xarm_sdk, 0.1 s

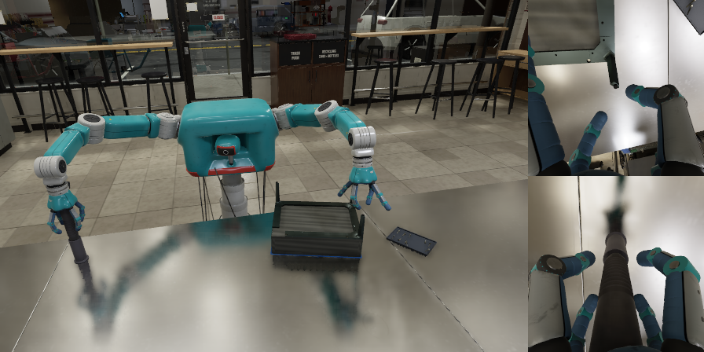R 522 -566 150, 0 0 -100, 59 81 0, 63, tips 0 -38 123, 38 0 123, 0 38 123, -38 0 123. L 674 397 212, 21 4 -98, -49 87 -7, 34, tips 0 23 123, 96 0 108, 0 -24 123, -90 0 114. Base. Camera 1565 -39 793, -89 12 -45, 14 99 -3
right.set_servo_cartesian([522.4, -565.8, 150.2, -179.9, 0.1, 143.7])
right.set_gripper_position(426)
right.move_thumb(0.0, -38.4, 123.1)
right.move_index(38.1, 0.0, 123.2)
right.move_middle(0.0, 38.2, 123.2)
right.move_ring(-38.5, 0.0, 123.1)
left.set_servo_cartesian([673.9, 396.6, 211.7, -175.9, 11.7, -149.7])
left.set_gripper_position(226)
left.move_thumb(0.0, 23.5, 123.0)
left.move_index(96.1, 0.0, 108.3)
left.move_middle(0.0, -23.5, 123.2)
left.move_ring(-90.1, 0.0, 113.8)
base.move(0.0, 0.0, 0.0)

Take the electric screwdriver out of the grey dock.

right.set_servo_cartesian([522.5, -566.2, 147.7, -179.9, 0.1, 143.7])
right.set_gripper_position(430)
right.move_thumb(0.0, -37.9, 123.1)
right.move_middle(0.0, 38.5, 123.2)
right.move_ring(-38.4, 0.0, 123.1)
left.move_thumb(0.0, 23.4, 123.0)
left.move_index(96.2, 0.0, 108.2)
left.move_middle(0.0, -23.1, 123.0)
left.move_ring(-93.7, 0.0, 110.5)
